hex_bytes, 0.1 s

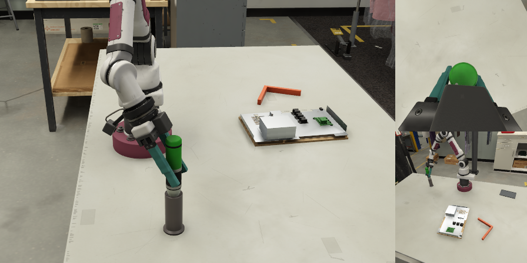R -31 589 926, 48 86 -14, -28 0 -96, 46. Camera 1496, 1 47 89, 100 -2 0

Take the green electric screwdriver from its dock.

800800800800800800ECE
